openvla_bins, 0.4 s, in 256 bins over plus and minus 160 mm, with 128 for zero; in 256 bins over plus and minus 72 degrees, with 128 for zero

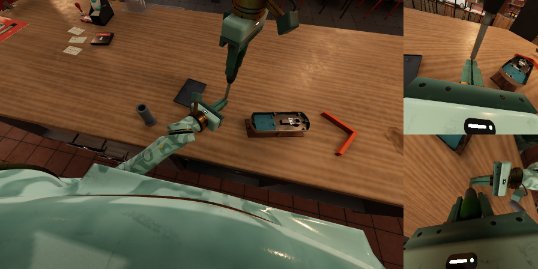R 88 -187 368, -1 42 91, -61 72 -33, 35. L 80 -119 498, 68 -56 48, 73 60 -33, 2. Base. Camera 478, 0 -41 -91

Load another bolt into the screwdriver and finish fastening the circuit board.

129 128 128 128 103 74 58 128 128 128 130 126 129 0 128 128 128
